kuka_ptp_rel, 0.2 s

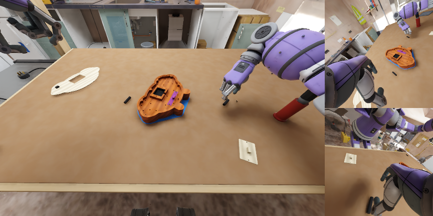R joints 114 42 -70 55 112 -112 -104, 539 -282 821, -9 -3 -100, -58 81 3, 33, tips 15 14 109, 16 80 110, 7 44 74, -10 40 66. L joints 149 75 -80 106 109 -82 -4, 481 288 1033, 0 0 -100, -77 64 0, 29, tips 16 -16 107, 16 -78 108, 6 -44 74, -10 -40 66. Torso joints 269. Base. Head 0 50. Camera 204 0 1146, 64 0 -77, 0 -100 0

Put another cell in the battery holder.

R: PTP_REL {A1 2.32, A2 -1.33, A3 -4.03, A4 -4.82, A5 -0.09, A6 -0.37, A7 -10.20}
R: GRIP(33.2)
L: PTP_REL {A1 0.17, A2 -0.08, A3 0.11, A4 -0.12, A5 0.06, A6 -0.20, A7 0.04}
L: GRIP(29.5)
SET_torso({t1 -1.4})
